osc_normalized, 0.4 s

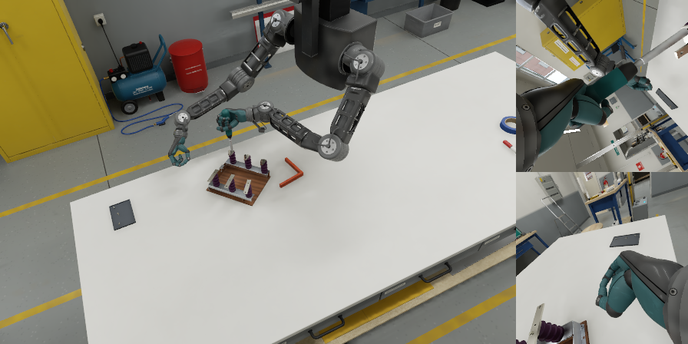R 690 -176 118, -3 80 -60, 99 -7 -15, 0, tips 17 39 105, 19 51 108, 7 43 69, -10 41 62. L 529 -107 294, 99 14 -4, -13 99 3, 0, tips 36 -63 103, 20 -36 70, 6 -35 70, -9 -32 64. Base. Camera 1078 1096 1340, -36 -60 -71, -81 59 -8

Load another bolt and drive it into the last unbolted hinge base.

[0.000, 0.000, 0.000, 0.000, 0.000, 0.000, 1.00, 0.000, 0.000, 0.000, 0.000, 0.000, 0.000, 0.000, 0.000, 0.000, 0.000, 0.000, 0.000, -0.020, 0.018, -0.002, 0.000, 0.000, 0.000, 1.00, 0.000, 0.000, 0.000, 0.000, 0.000, 0.000, 0.000, 0.000, 0.000, 0.000, 0.000, 0.000, 0.000, 0.000, 0.000]
